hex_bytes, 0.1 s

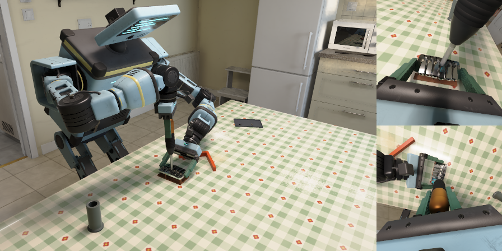R -55 479 992, 6 100 -4, -10 -3 -99, 34. L -36 638 994, -47 51 -72, -84 0 54, 104. Base. Camera 1429, 1 41 91, 100 -3 0

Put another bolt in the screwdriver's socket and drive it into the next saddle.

800800800800800800FFF8008008008008008001AC800800800
